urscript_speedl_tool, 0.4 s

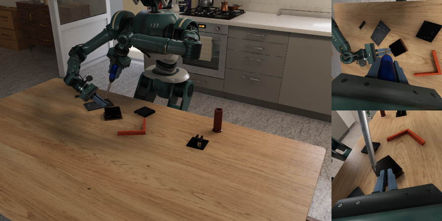R -324 721 1518, 78 61 -16, -20 1 -98, 8. L -256 546 1498, -36 90 25, 74 43 -51, 35. Base. Camera 1551, 0 45 89, 100 0 0

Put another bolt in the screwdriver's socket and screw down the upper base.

speedl(in_tool([-0.001, 0.012, 0.020, 0.05, -0.02, -0.04]), a=5) # right
rq_move(235) # right
speedl(in_tool([0.021, -0.086, 0.112, -0.91, 0.00, 0.00]), a=5) # left
rq_move(255) # left
set_base([0.000, 0.000, 0.000])
